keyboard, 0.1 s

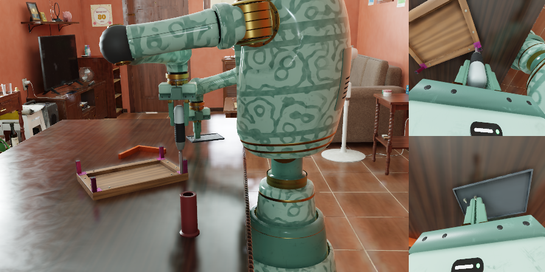R -43 467 1776, 0 100 -1, 96 0 29, 2. L -85 287 1270, 0 100 2, 100 0 -7, 32. Base. Camera 483, -1 26 97, 100 3 0

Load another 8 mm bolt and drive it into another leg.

R> r1 x1 L> x10
